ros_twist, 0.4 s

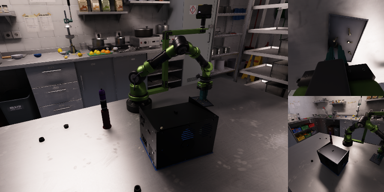R 126 435 19, 0 0 -100, 2 -100 0, 15. Camera 886 -369 524, -83 38 -42, 43 90 -3

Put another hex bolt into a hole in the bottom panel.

twist: {linear: {x: 0.001, y: 0.001, z: 0.035}, angular: {x: -0.02, y: 0.00, z: -0.28}}
gripper: {position: 0.015}
